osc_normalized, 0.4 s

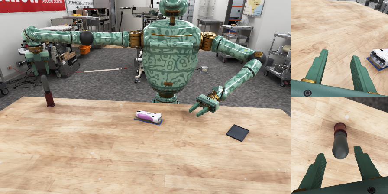R 392 -749 979, 0 0 -100, -50 87 0, 50. L 542 119 852, 62 -75 -24, -77 -64 0, 40. Base. Camera 1326 -76 1326, -89 -6 -45, -8 100 1

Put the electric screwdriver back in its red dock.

[0.001, 0.001, 0.062, 0.000, -0.005, -0.001, 0.09, 0.000, 0.000, 0.000, 0.000, 0.000, 0.000, 0.27, 0.000, 0.000, 0.000]
